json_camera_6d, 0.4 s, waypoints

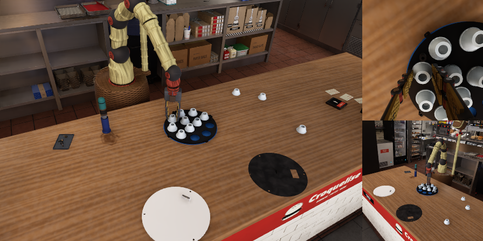R -49 -26 1583, -3 79 62, 100 5 -2, 45. Base. Camera 988, 3 -79 -61
{"arm": {"position": [-0.049, -0.026, 1.583], "rotation": [0.047, -0.617, 0.786, 0.998, 0.054, -0.017], "gripper": 0.045}, "base": [0.000, 0.000, 0.000]}

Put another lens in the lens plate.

{"arm": {"position": [-0.050, -0.022, 1.580], "rotation": [0.047, -0.594, 0.803, 0.998, 0.055, -0.017], "gripper": 0.022}, "base": [0.000, 0.000, 0.000]}
